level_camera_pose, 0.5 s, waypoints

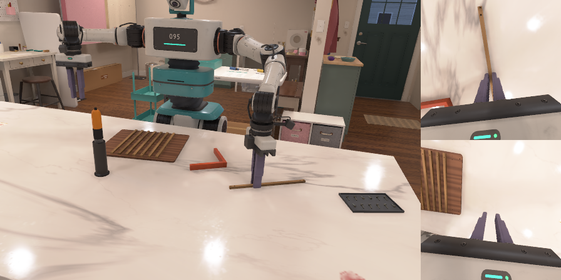R -536 326 1280, 0 100 0, -99 0 14, 25. L 161 482 871, 0 100 0, 23 0 -97, 9. Base. Camera 495, 1 37 93, 100 -4 0
R366581570500600500401500514025 L540620468500600500523500403009 B500500500

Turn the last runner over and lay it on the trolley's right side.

R372580567512599497402513516029 L540615468500600500523501403000
